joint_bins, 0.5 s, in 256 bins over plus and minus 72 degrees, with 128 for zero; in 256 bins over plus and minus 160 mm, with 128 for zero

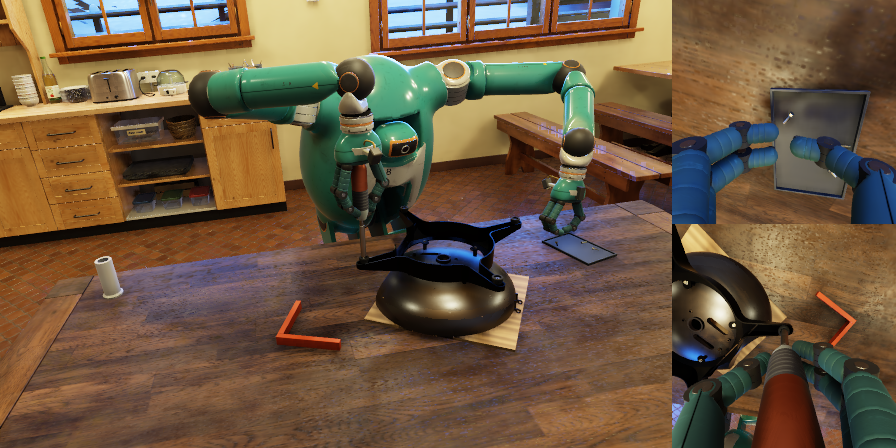R joints 105 79 -73 104 104 -93 139, 478 -272 264, 1 0 -100, 0 -100 0, 18, tips 0 -19 146, 12 16 146, -12 17 146. L joints 70 83 -72 110 -93 60 131, 440 308 37, 5 -15 -99, 7 99 -15, 9, tips 0 14 130, 12 -13 131, -12 -13 131. Torso joints 446. Base. Camera 1248 -638 614, -85 34 -41, 41 91 -8

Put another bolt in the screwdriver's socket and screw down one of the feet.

127 128 128 129 127 129 128 7 128 128 128 128 128 128 128 128 128 128 128 128 128 128 128 128 19 128 128 128 128 128 128 128 128 128 128 128 128 128
